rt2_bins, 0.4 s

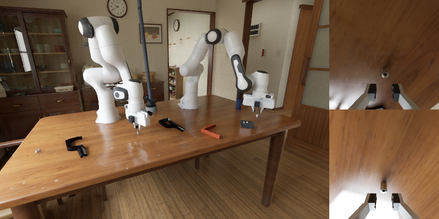R 400 -220 806, 0 -1 -100, 94 35 0, 26. L 512 640 811, -4 6 -100, 87 50 0, 26. Camera 1354 -440 1218, -88 37 -30, 39 92 -3

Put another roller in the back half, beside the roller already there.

0 130 123 115 128 128 128 174 128 128 128 128 128 128 172
